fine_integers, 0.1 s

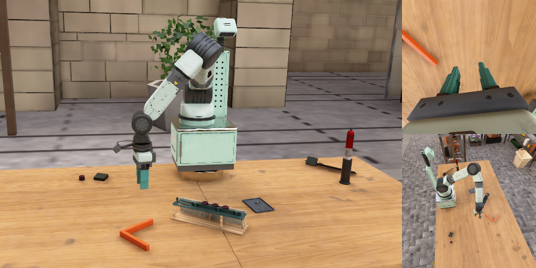R 333 -289 105, 1 0 -100, -99 -14 -1, 44. Camera 1820 -398 693, -94 20 -26, 20 98 3
33263,-28865,10466,-23695,20515,-23,4438

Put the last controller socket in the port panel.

29415,-32795,10065,-21842,21763,766,4438
